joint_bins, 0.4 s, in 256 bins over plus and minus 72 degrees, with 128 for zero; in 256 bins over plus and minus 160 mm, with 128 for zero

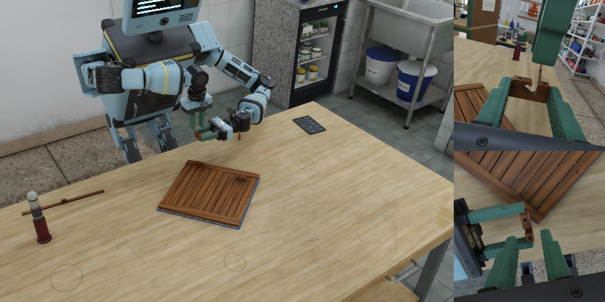R joints 140 13 -101 100 -71 81 83, 443 0 218, 0 0 -100, 0 -100 0, 28. L joints 77 45 -69 109 -29 31 -91, 446 11 167, 0 -100 0, -100 0 0, 43. Torso joints 380. Base. Camera 1732 -776 1143, -67 48 -57, 57 82 3

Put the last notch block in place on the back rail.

128 128 128 128 128 128 128 64 128 128 128 128 128 128 128 76 128 172 128 128
